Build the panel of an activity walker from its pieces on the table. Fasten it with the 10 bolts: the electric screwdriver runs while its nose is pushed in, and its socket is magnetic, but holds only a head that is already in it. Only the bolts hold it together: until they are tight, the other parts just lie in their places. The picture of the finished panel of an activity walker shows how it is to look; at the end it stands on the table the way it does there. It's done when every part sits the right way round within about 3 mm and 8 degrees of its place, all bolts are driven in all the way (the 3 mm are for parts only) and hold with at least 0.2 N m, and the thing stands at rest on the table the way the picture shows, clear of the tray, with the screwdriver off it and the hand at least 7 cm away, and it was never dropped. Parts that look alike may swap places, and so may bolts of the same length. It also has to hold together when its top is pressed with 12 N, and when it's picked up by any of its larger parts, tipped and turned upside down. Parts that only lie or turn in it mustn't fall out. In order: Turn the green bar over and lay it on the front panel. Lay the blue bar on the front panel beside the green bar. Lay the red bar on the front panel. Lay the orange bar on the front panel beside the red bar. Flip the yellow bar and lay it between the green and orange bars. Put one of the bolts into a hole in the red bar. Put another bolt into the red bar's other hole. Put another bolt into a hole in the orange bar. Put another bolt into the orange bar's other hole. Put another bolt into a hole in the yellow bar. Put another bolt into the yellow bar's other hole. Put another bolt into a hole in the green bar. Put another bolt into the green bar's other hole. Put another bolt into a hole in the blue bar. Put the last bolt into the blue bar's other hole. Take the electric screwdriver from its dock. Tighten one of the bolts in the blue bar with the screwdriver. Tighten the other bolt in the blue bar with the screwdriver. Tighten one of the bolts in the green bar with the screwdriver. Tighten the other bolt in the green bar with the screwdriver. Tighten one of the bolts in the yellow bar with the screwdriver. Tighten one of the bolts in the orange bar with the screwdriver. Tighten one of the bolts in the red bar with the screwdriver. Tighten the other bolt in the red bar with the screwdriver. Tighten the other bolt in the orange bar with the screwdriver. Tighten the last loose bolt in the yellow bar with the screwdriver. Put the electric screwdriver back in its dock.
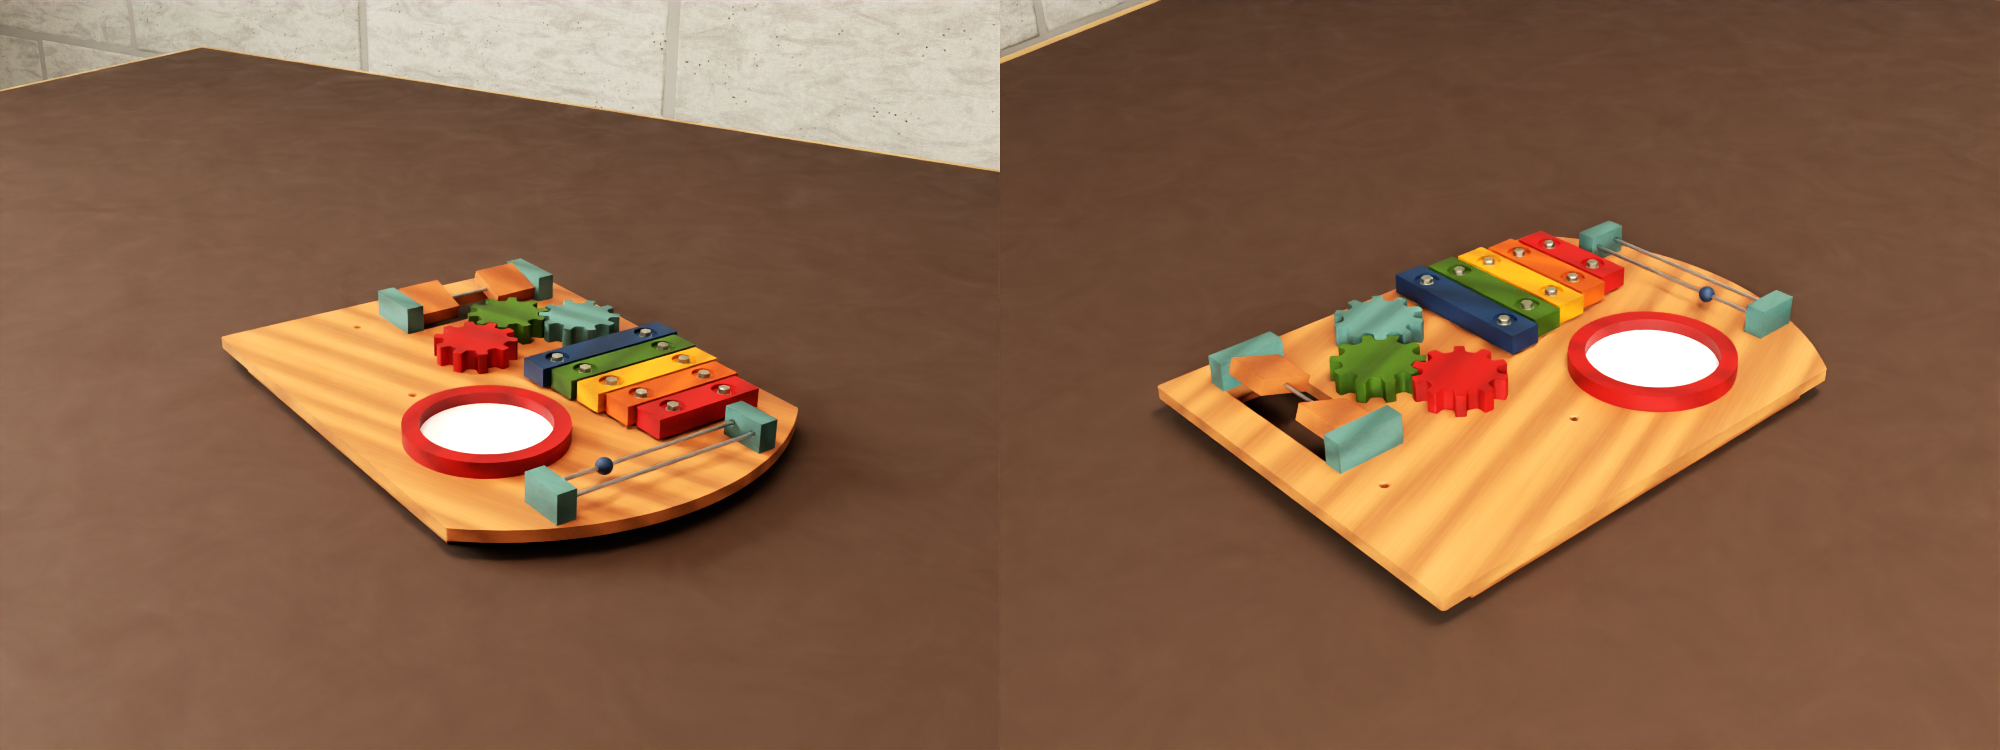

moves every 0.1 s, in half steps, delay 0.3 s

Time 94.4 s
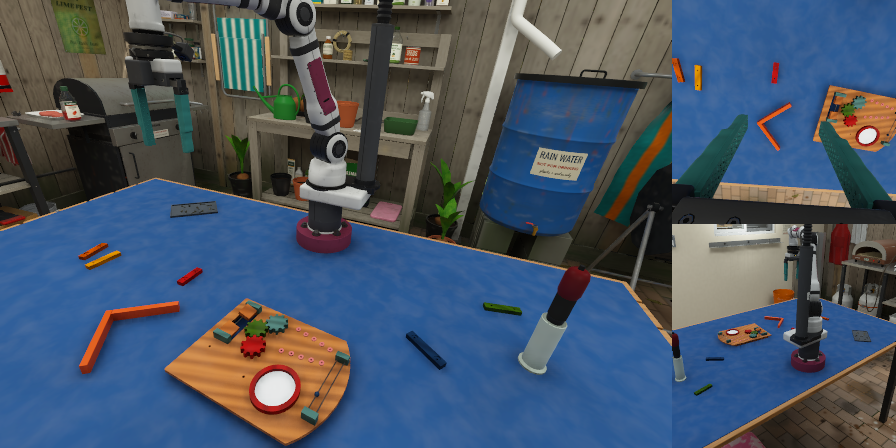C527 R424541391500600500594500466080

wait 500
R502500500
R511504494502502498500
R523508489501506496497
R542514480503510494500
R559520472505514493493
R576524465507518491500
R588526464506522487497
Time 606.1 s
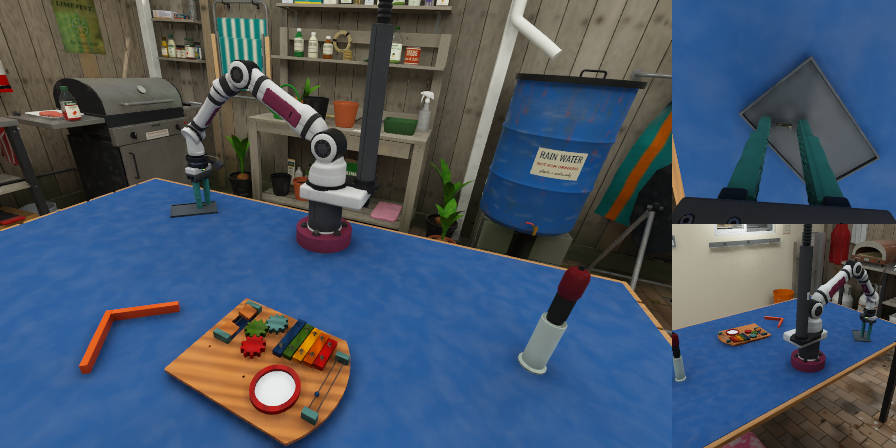C527 R388621499500600500465501406024

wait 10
R500498500
R498494500
R500490500502496498500
R502486498503490494500
R502484498506480487503
R501486496509468479500
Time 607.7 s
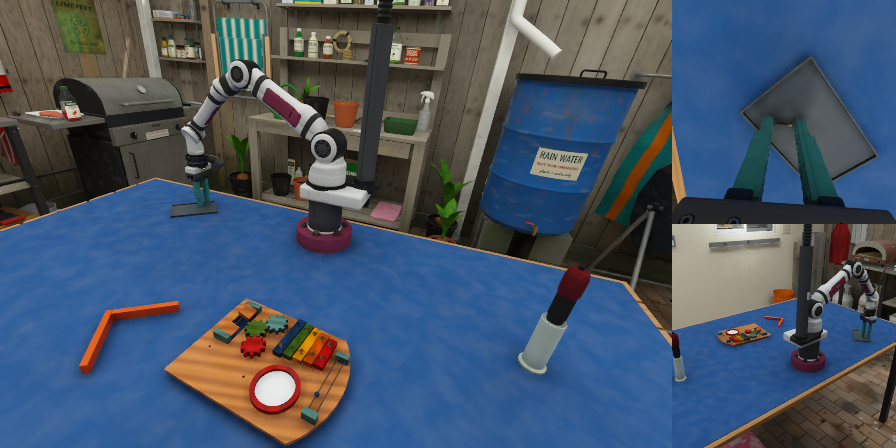C527 R388620499501600501466501406024

R503488494512458472496
R503488494516452468500
R503490495517448463494
R501492496519446463500
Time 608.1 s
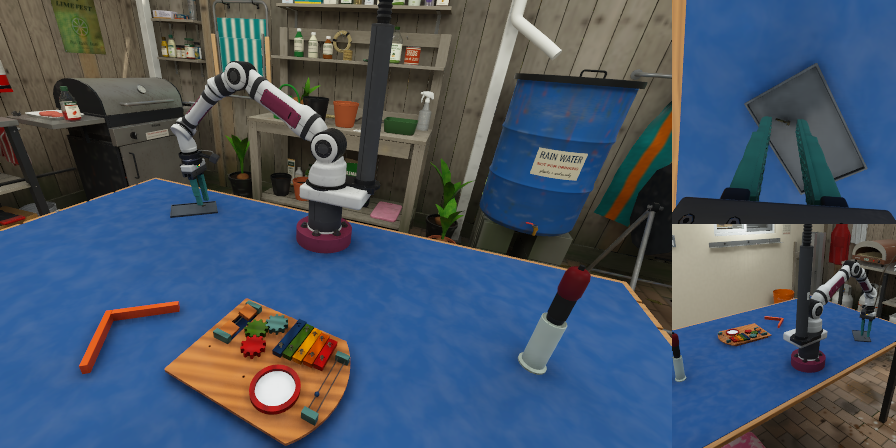C527 R389617498512599507485509402027

R501492496519446463500
R499492496517446463500
R497494496517446463496
R497494496519446463500
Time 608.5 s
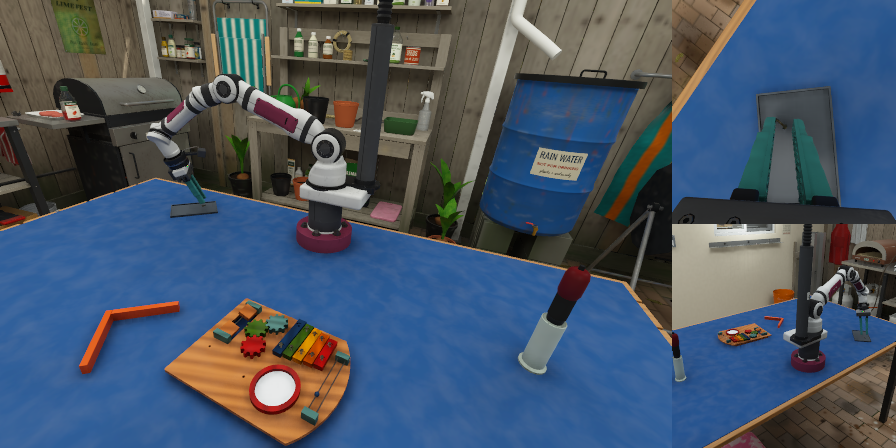C527 R389615497531591528528520406019

R495492495519446465500
R493492495517446465500
R493496495515450466497
R493502495514458470507
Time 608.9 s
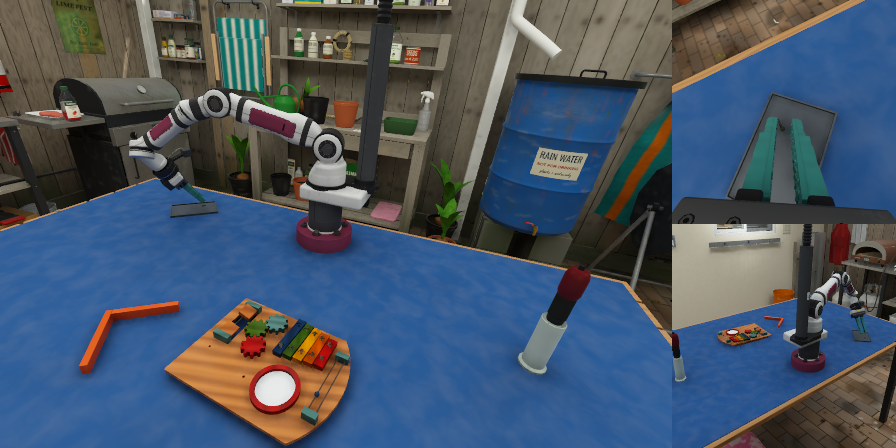C527 R389613497537576554568517429015

R495510497511468478500
R496516499506478487500
R498516498503488494500
R498514498
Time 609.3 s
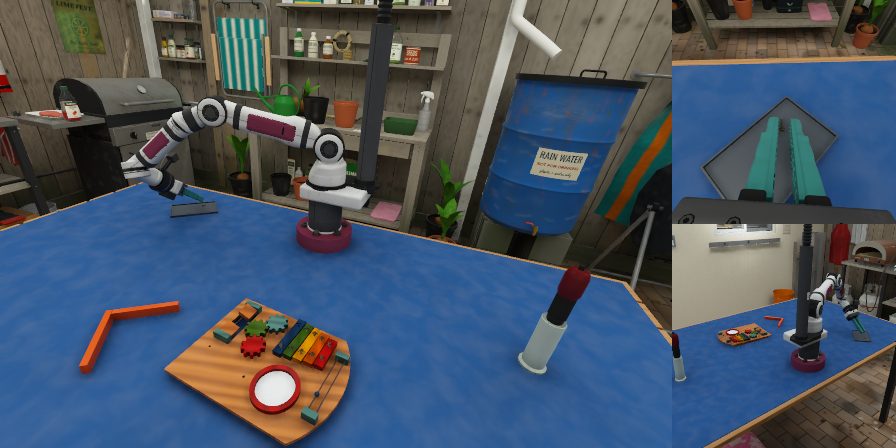C527 R387613495531560574591504458012

R500510500
hold
hold
hold
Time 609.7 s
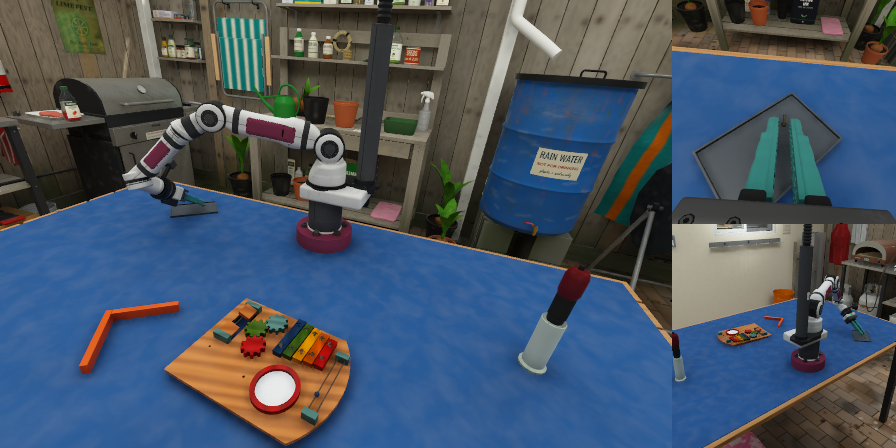C527 R387616495528557577594501466012

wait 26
R500502500
R500504502
R503506506
R503508508
R505512509500502500500
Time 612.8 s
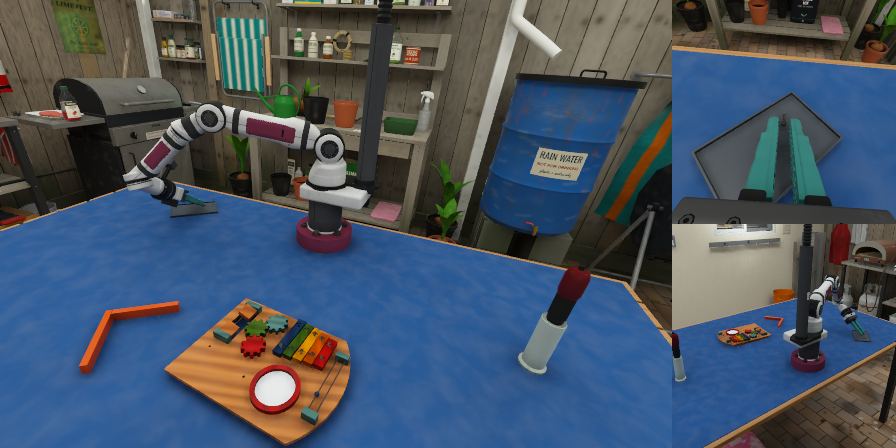C527 R387616495528557577594501466012

R504512512
R503508510
R503506508
hold
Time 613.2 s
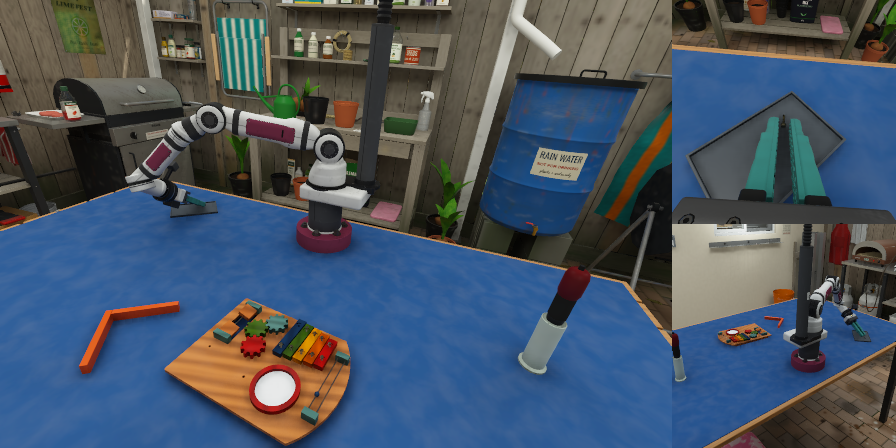C527 R388618497528557577594501465012

hold
hold
hold
hold
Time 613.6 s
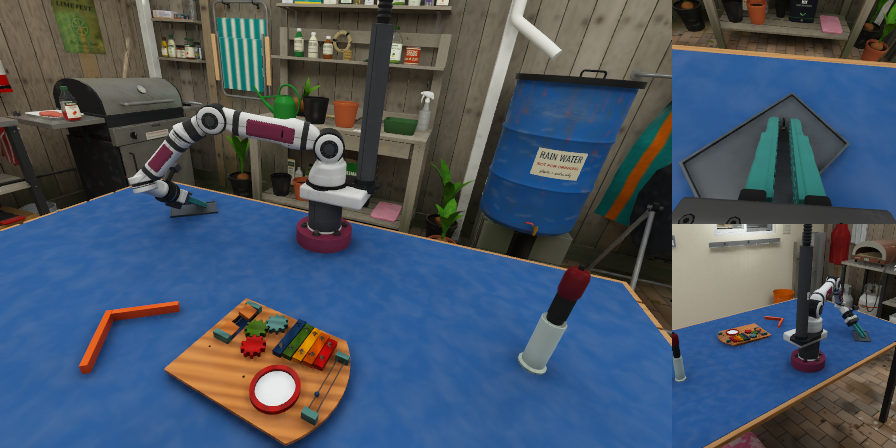C527 R388619499528557577594501465012

R500502500500500500489
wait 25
R500496500
R502488498
R503476490498498500500
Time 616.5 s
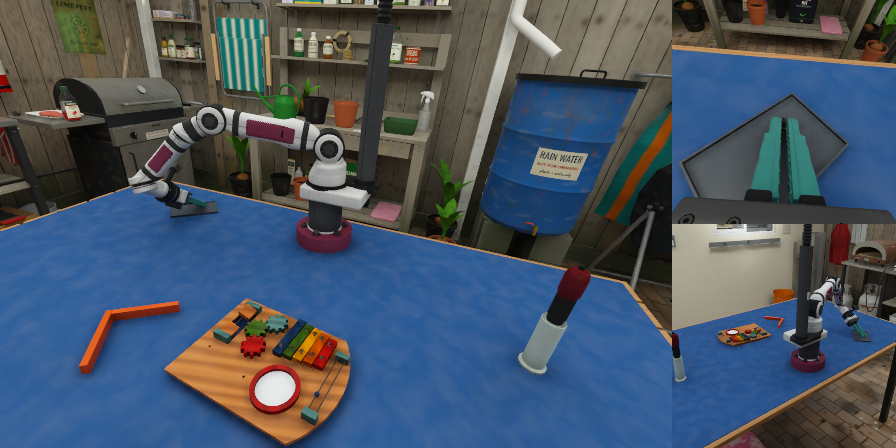C527 R388619498528557577594501465006

R505468475494498499500
R510466452490496497500
R515468431483492496500
R520474412479490495500
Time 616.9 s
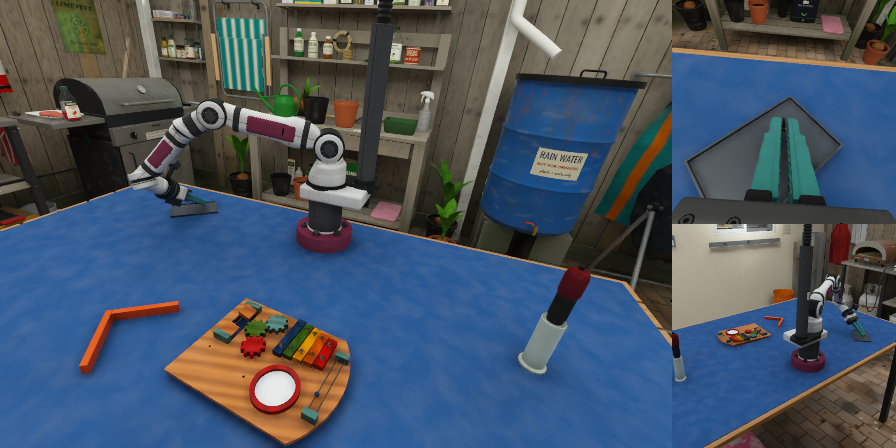C527 R389616497527558577594501466006

R525482400475488495500
R528488397475488495500
R531490399473488496500
R533490401473488496500
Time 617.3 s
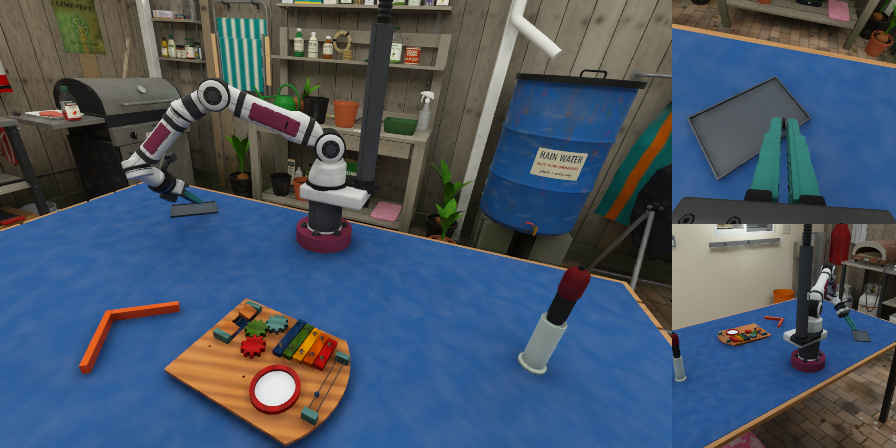C527 R392609481523567571596495473006

R537490400473488494500
R541490400473488494500
R545492401473490496500
R550492404473490496500
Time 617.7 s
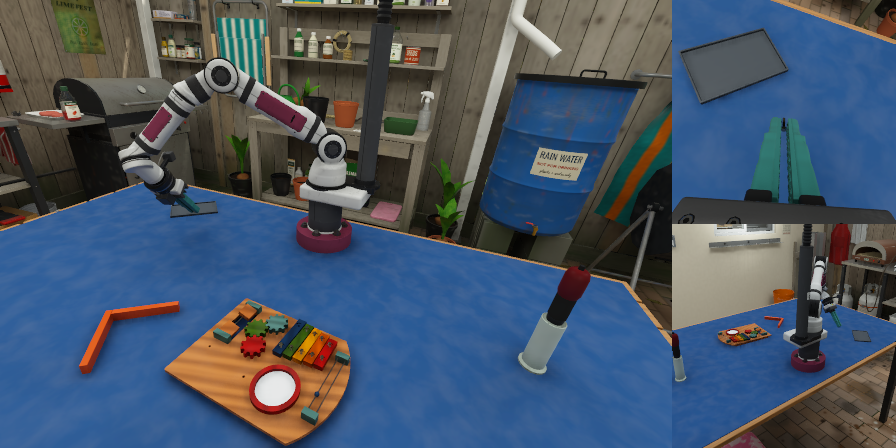C527 R399607459518579559598489485006

R554492404473488494500
R556492406475488493500
R558492405475488493500
R562492407473488494500
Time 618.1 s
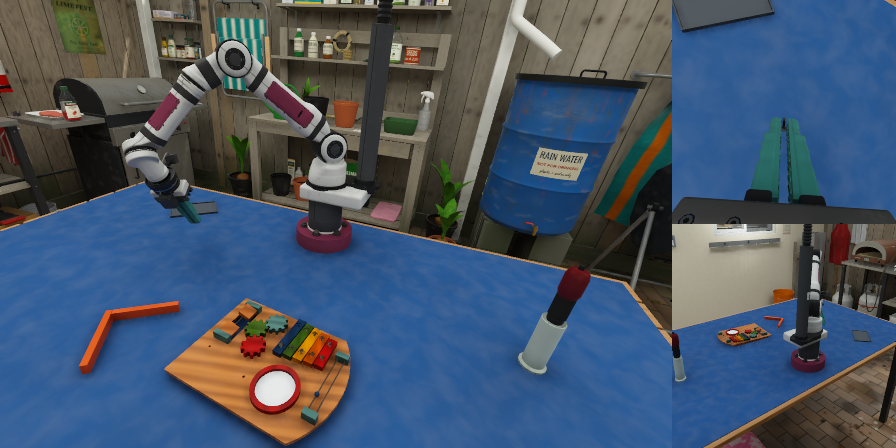C527 R409605438515588545599485497006

R564494408471486494500
R567496412473486496500
R569496414473488494500
R571496416473488494500
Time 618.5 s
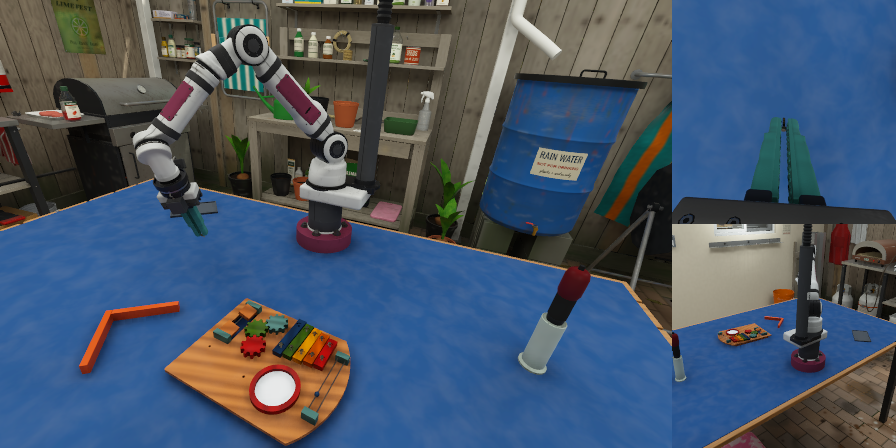C527 R422603418514594530598482510006

R574496417471486494500
R576496421471486494500
R578498423473486494500
R581500424473486494500
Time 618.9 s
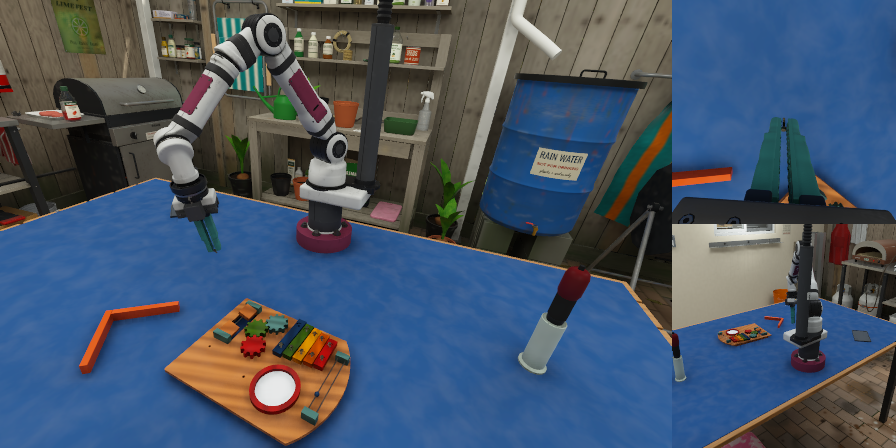C527 R437602399514598514596483523006

R585500426471486494500
R585500428471486494500
R588500432471486494500
R590502435469486494500
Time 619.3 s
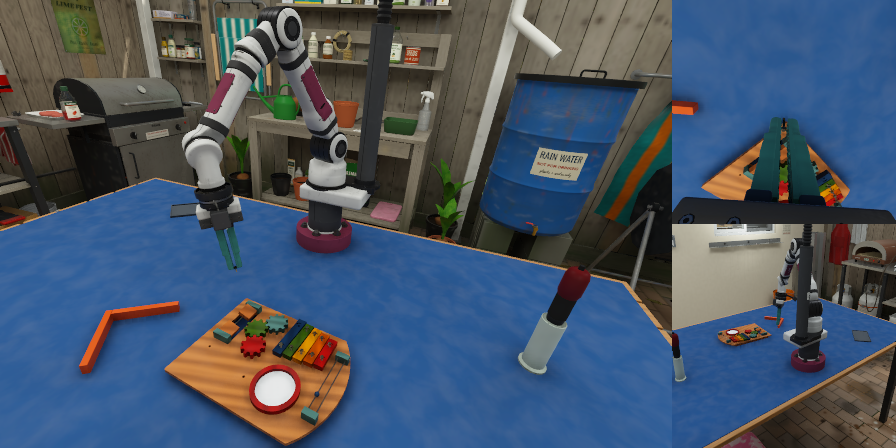C527 R454602383516599496592486536006

R589504439469486492500
R584506446473486494500
R574510454475486495500
R558518466481490495500
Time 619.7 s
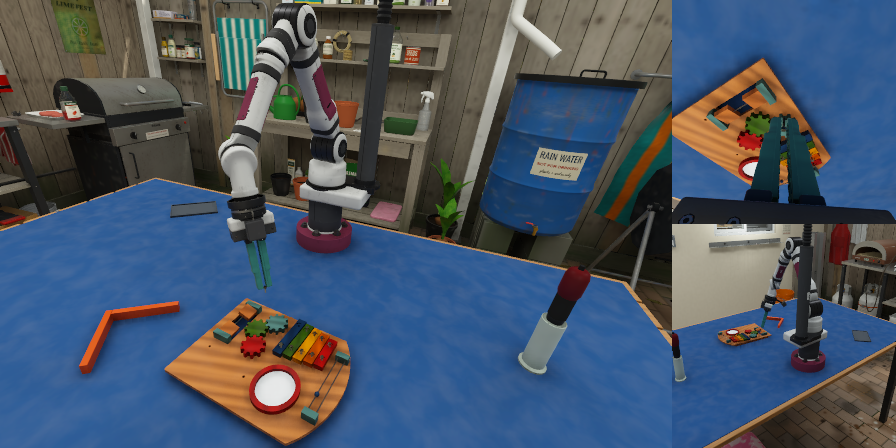C527 R473602369520595478587493548006

R539524476487494496500
R520526487492496497500
R507524495
R500518498
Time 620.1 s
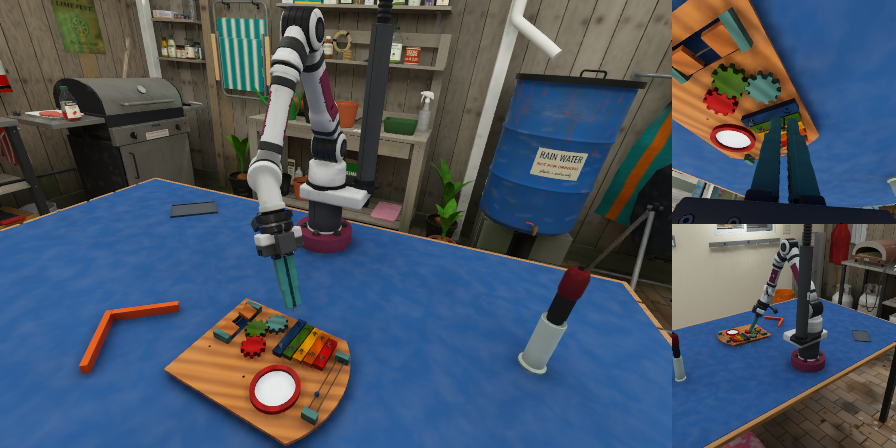C527 R487606360525590466583498556006

R500510500
R500504500
hold
hold
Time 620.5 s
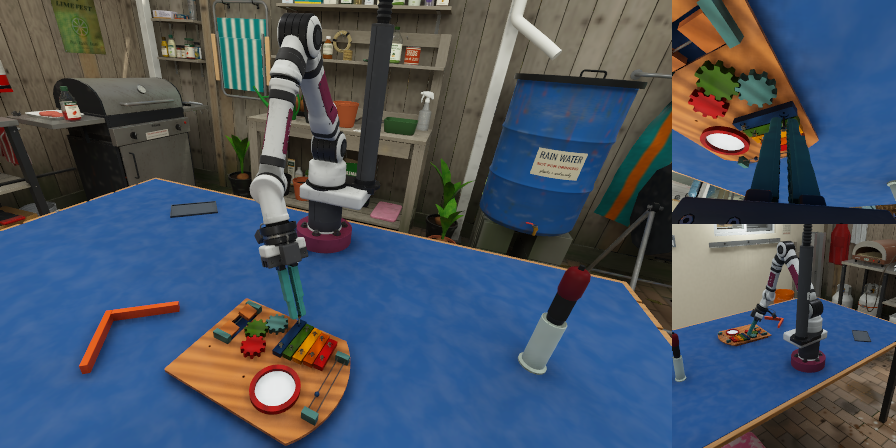C527 R489610359527589464582499557006

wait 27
R500504500
R500508500
R500508500
R498506500
R498506500
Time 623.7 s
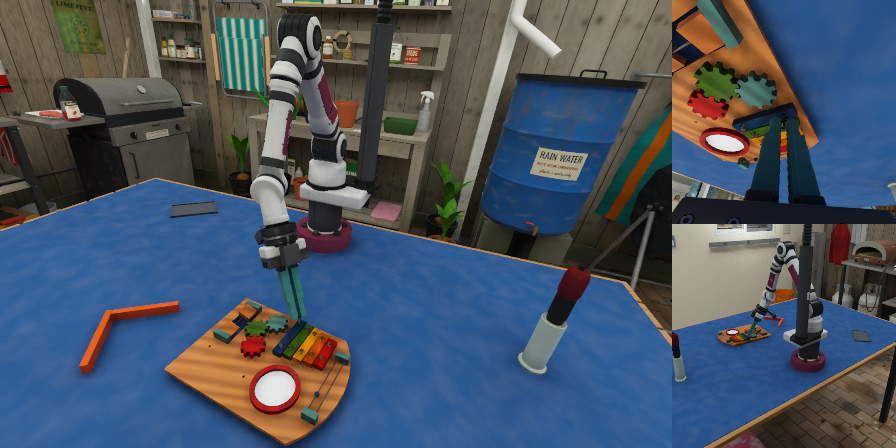C527 R489611359527589464582499557006

R500504498
R500502498
hold
hold
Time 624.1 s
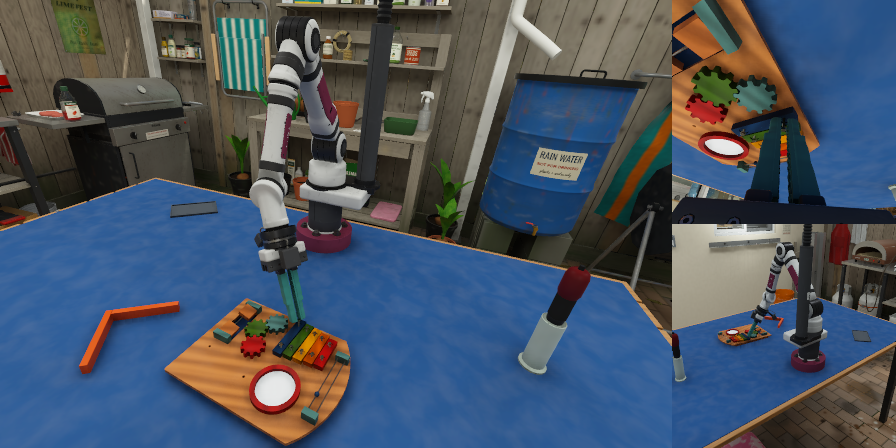C527 R489613359527589464582499557006

hold
hold
R500502500
R500504500
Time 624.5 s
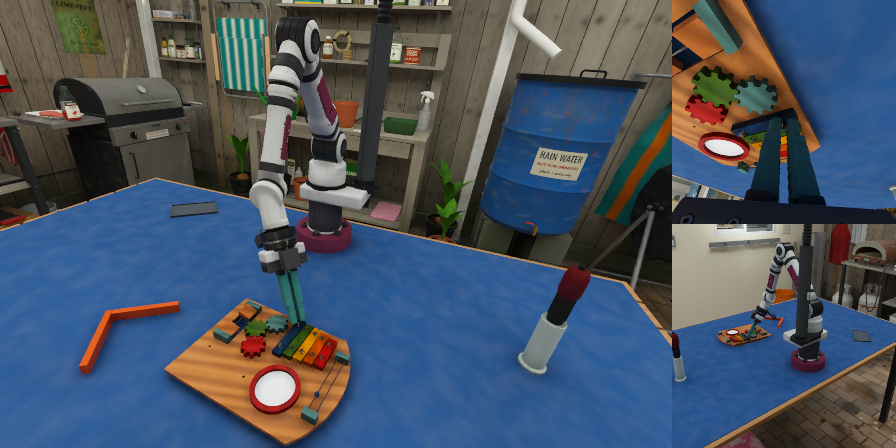C527 R489613359527589464582499557006

R500504502
hold
hold
hold
hold
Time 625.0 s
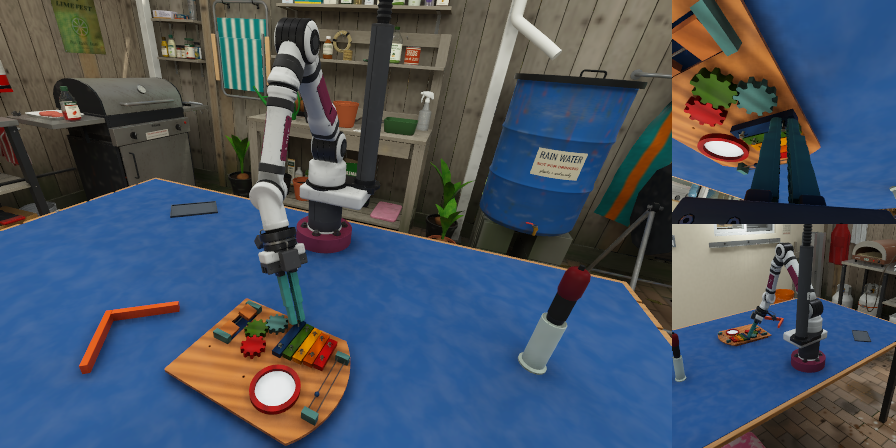C527 R489613359527589464582499557006

hold
R502502498
hold
hold
hold
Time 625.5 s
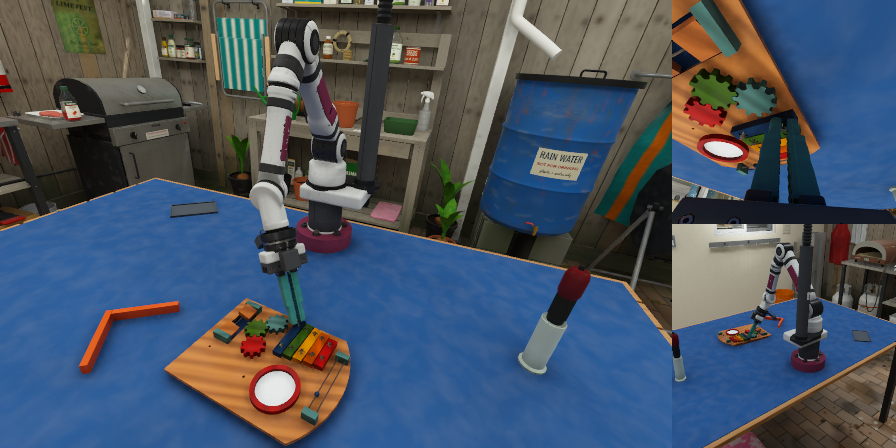C527 R489614359527589464582499557006

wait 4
R498500500500500502500
R498498500
hold
hold
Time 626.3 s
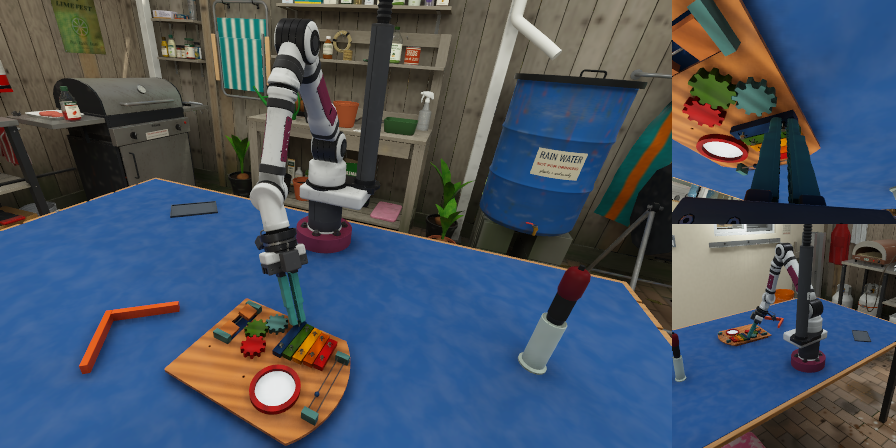C527 R489614359526589464582499557006

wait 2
R500500500500500500509
hold
R500500500500500500514
R500500500500500500504
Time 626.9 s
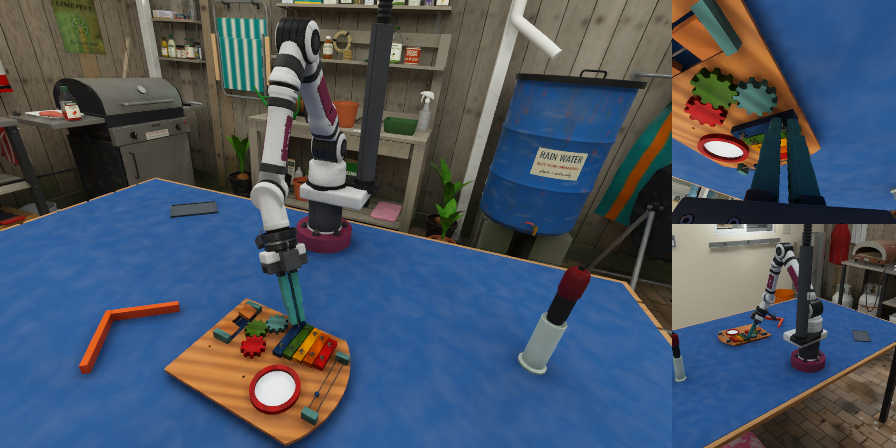C527 R489614359526590464582499557006

hold
hold
hold
hold
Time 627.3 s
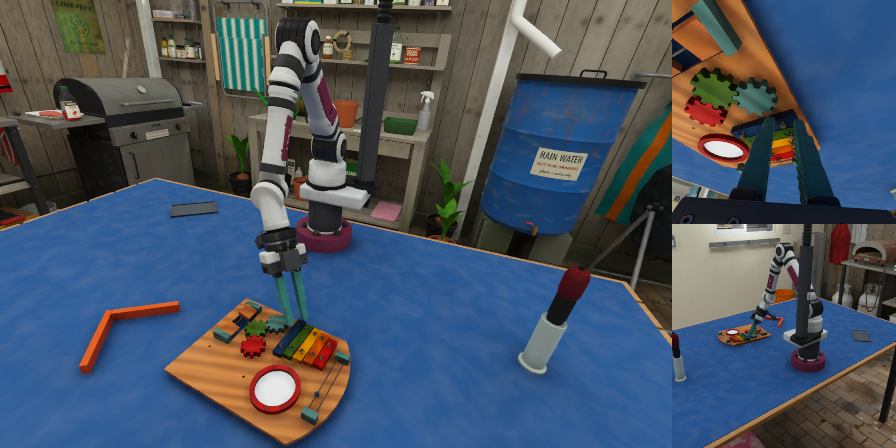C527 R489614359526590464582499557020

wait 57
R500498500
R500494500
R500484502
R503470504504504497500
R513462504507508493505
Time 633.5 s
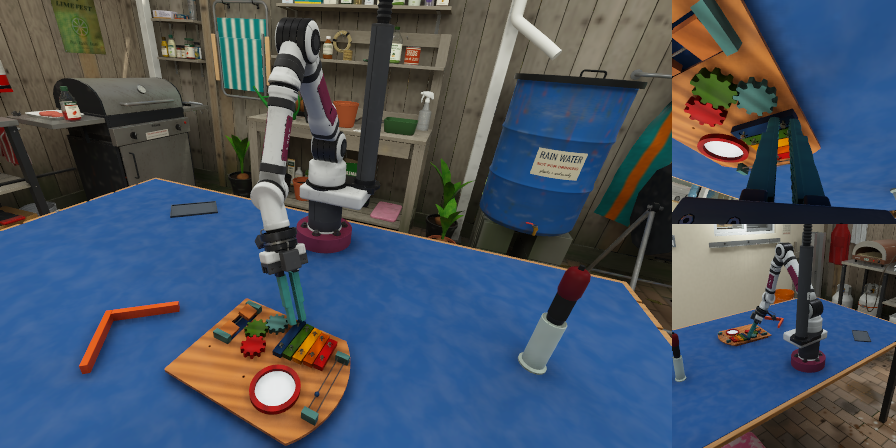C527 R489613359526590464582499557010

R529458502513514490500
R544460500518522487500
R558466498526530482500
R568470499531536478504
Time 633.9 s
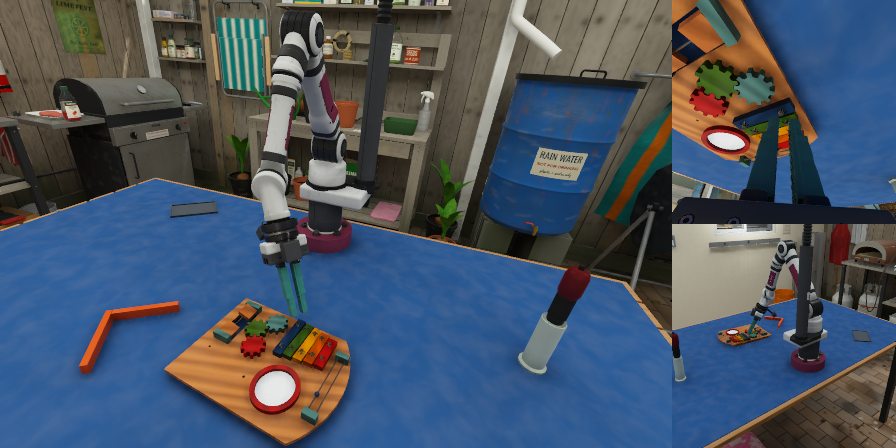C527 R490608359527590465584496554011

R578468497535542475500
R587468498537546473504
R593466497538548471500
R596466497540548468504
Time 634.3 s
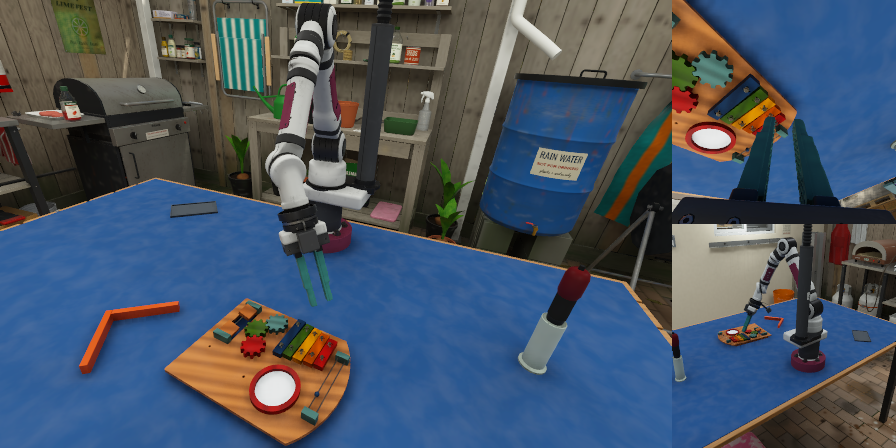C527 R502600359531592475592478533019

R598468497542550468500
R598470495542550468504
R598472493540550466500
R598474493540550466505
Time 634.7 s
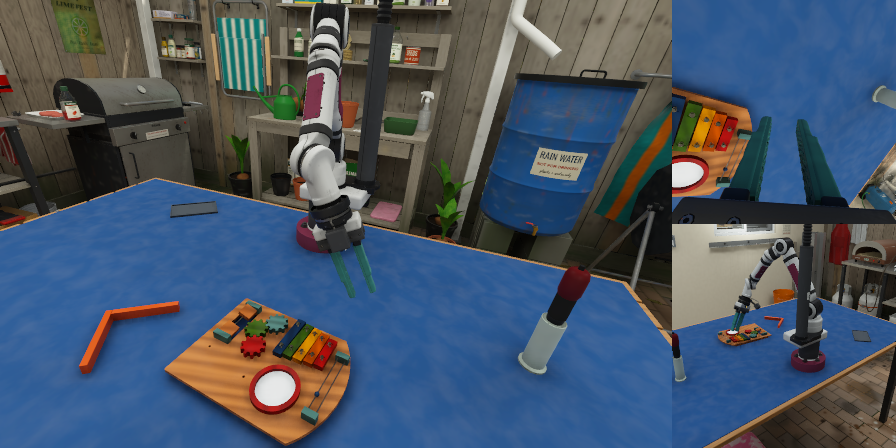C527 R521592359542590488589456490027

R598474493540550468500
R598476491540550468504
R597478489540550468500
R597480489540550468504
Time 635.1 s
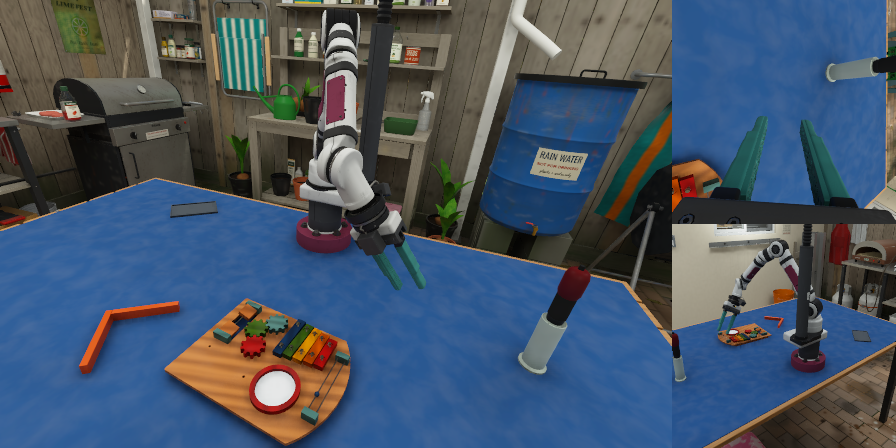C527 R542586358559581496566449445036

R597482489540552468500
R595484487538552469504
R595488487538552469500
R589494486536548471503
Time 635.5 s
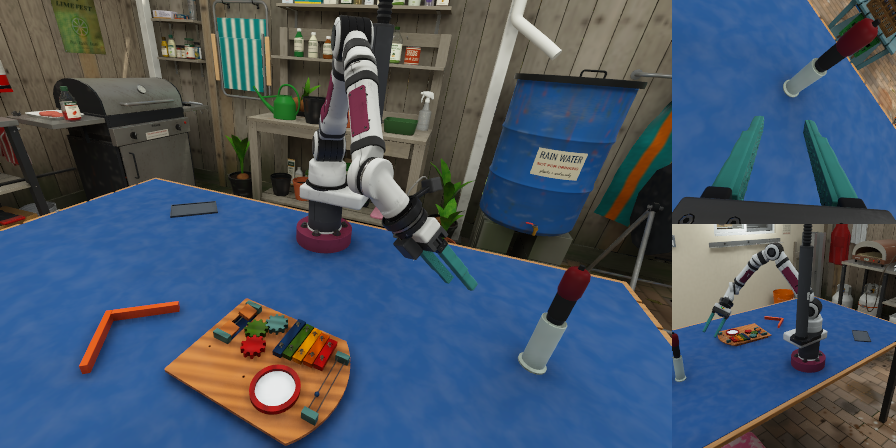C527 R563582356573569494530461413044

R581500485531540474500
R567504485522530481500
R553510487513520488500
R537510489505510493500
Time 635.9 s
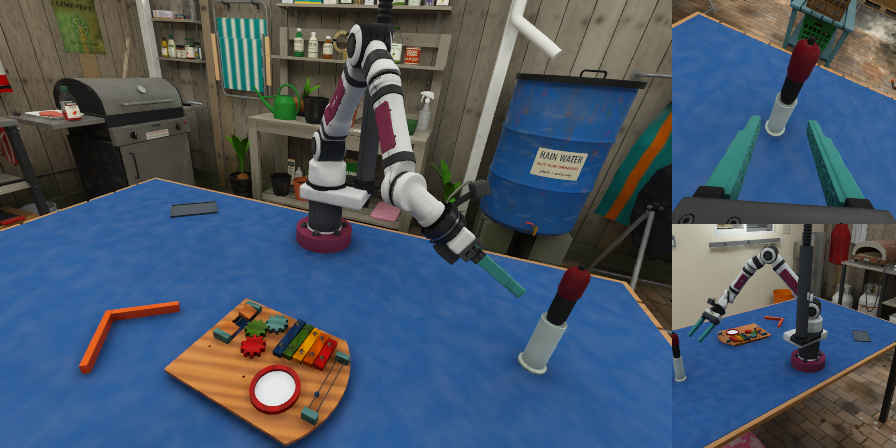C527 R584579353582555484489487401051

R521510493
R509508495
R504504497500502500500
hold
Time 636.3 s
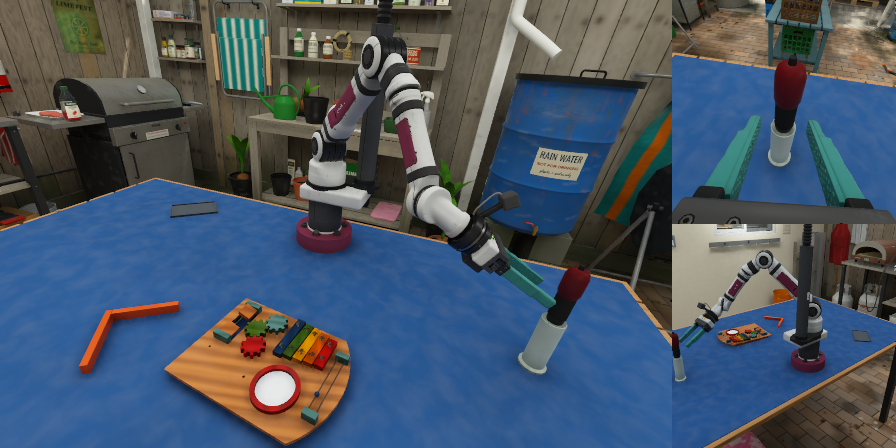C527 R596581351584550478474500403051

hold
hold
hold
hold
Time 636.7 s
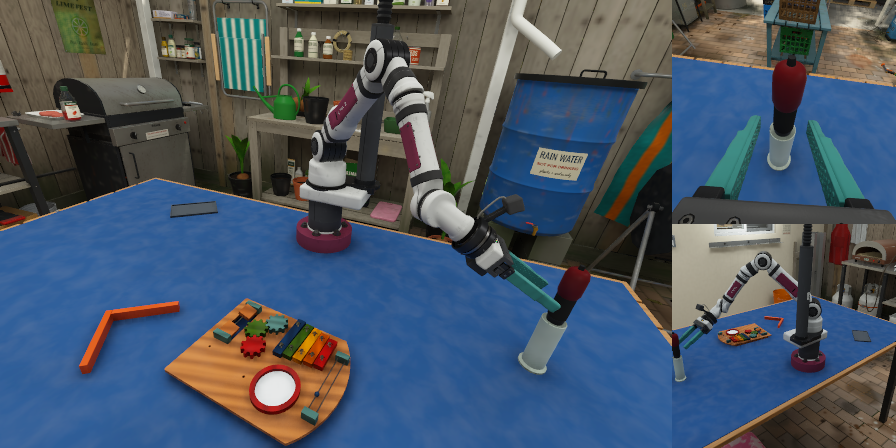C527 R597582350584550477473501404051

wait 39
R502500500
R508504497
R518510496
R529516492
R535520489
R535522489
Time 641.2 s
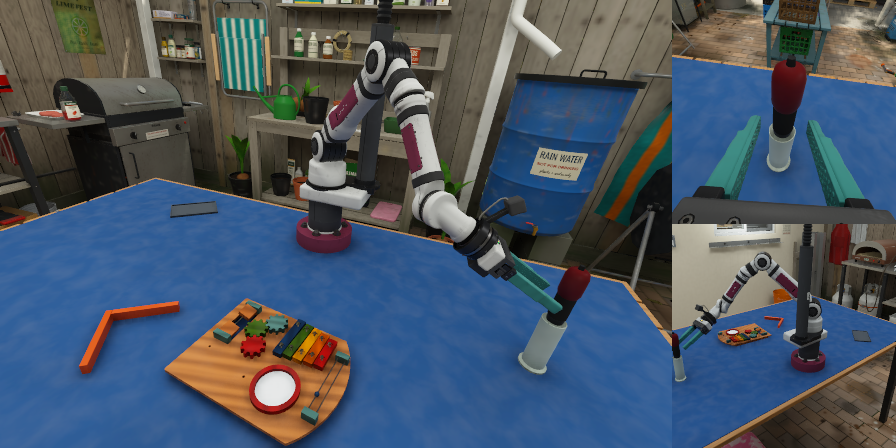C527 R598583350584550477473501404051

R529518492
R523514493
R516510496
R510506497
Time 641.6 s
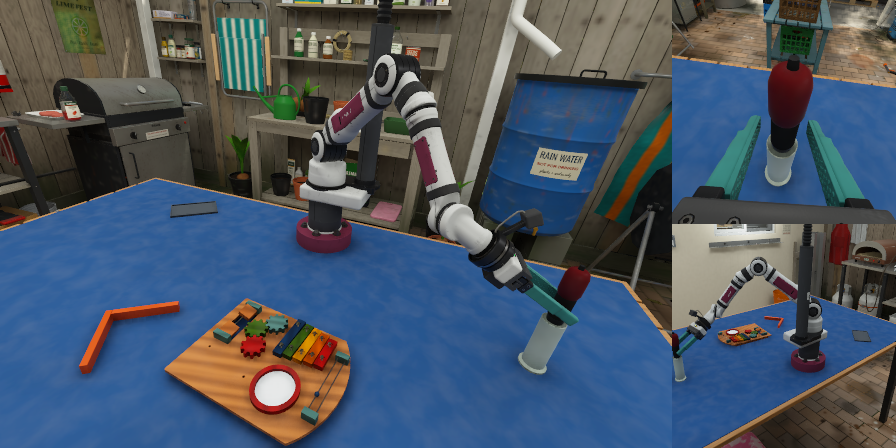C527 R605587348584550477473501404051

R506504497
hold
hold
R500500500500500500460
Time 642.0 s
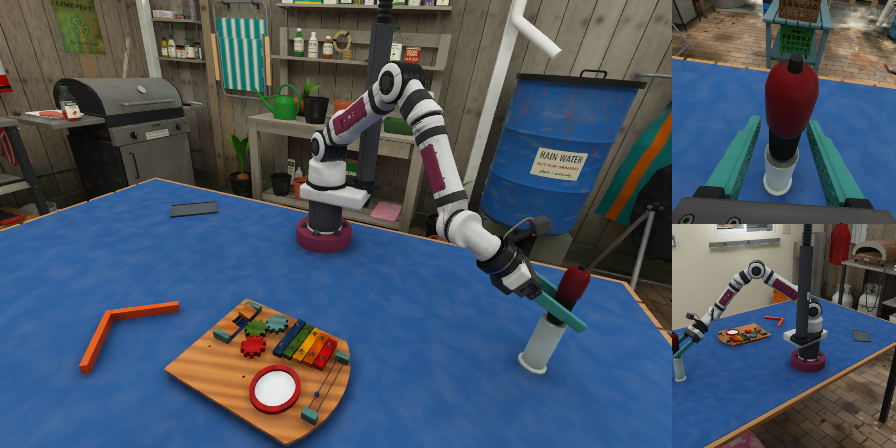C527 R609589347584550477473501404051

R500498500500500500460
R500500500500500500460
R500500500500500500460
R500500500500500500490
R500500500500500500490
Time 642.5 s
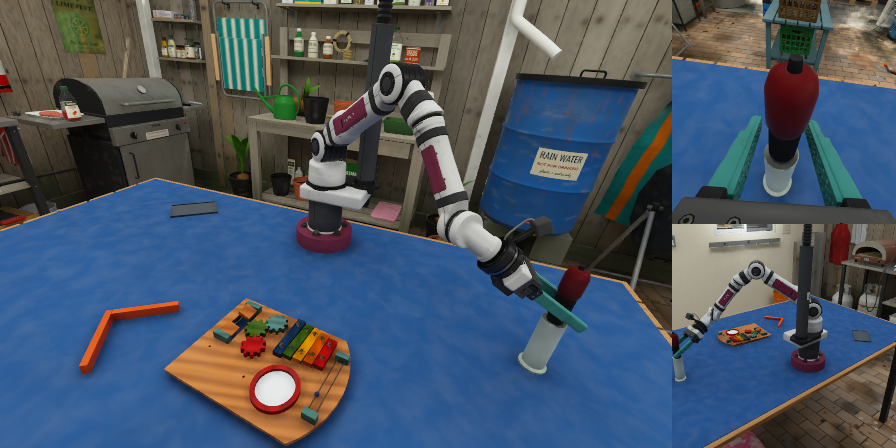C527 R609589347584550477473501404042

R500500500500500500490
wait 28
R500498500
R500494500
R500486500
R498476500
R498460500
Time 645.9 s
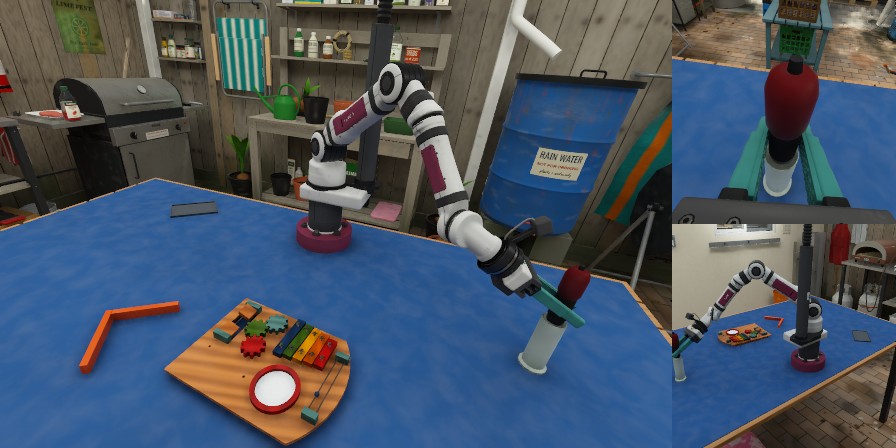C527 R609589347584550477473501404029

R500446500
R500436500
R500428500
R498426500
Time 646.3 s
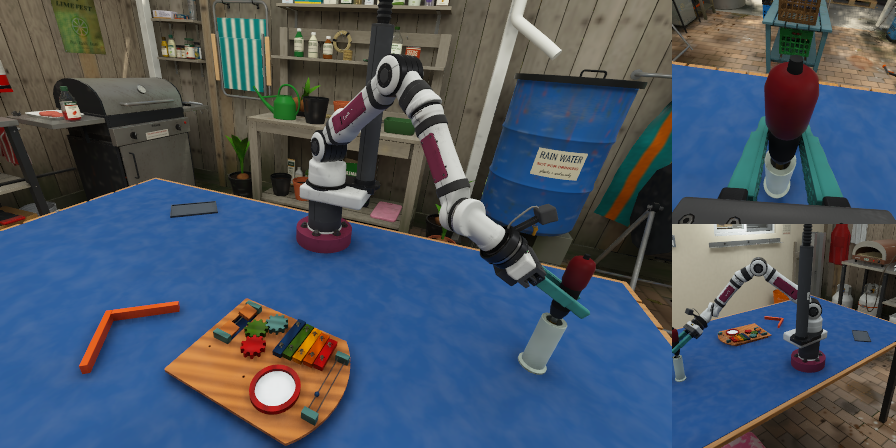C527 R608582347583550477473501404029

R498426500
R490432499
R476442499
R456458502500502498500
